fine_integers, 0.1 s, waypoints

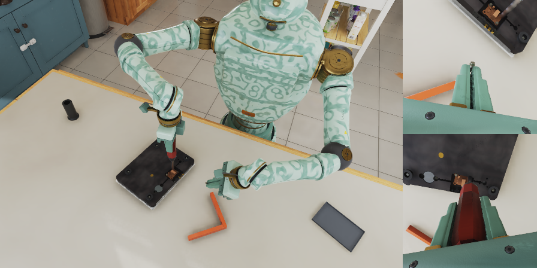R 538 -177 936, 0 0 -100, -98 -18 0, 30. L 571 -16 841, -1 -64 -77, -96 -20 18, 3. Base. Camera 1017 98 1671, -59 -21 -78, -39 92 4
53850,-17702,93633,-24104,20119,11,2955,57082,-1604,84135,20133,-15300,5453,256,0,0,0

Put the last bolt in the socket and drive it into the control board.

53824,-17689,93096,-24022,20266,36,1965,59158,-8821,83863,18087,-16432,7144,534,-3,45,0
